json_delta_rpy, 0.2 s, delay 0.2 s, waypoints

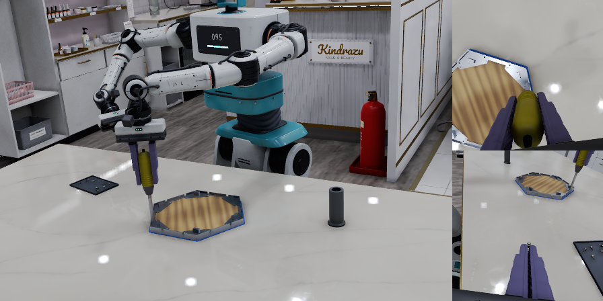R 362 -252 83, 15 85 -51, 99 -17 -1, 2. L 621 170 141, 0 1 -100, 68 -73 -1, 34. Base. Camera 1464 1358 721, -66 -68 -34, -70 71 -7

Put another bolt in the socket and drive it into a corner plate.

{"right": {"position": {"x": 0.3, "y": -0.3, "z": 1.1}, "rotation": {"roll": 0.1, "pitch": 0.2, "yaw": -0.3}, "grip": 0.00}, "left": {"position": {"x": -0.3, "y": 0.1, "z": 0.4}, "rotation": {"roll": -0.2, "pitch": -0.1, "yaw": -48.0}, "grip": 0.19}, "base": {"forward": -0.7, "left": 0.0, "turn_left": 0.0}}
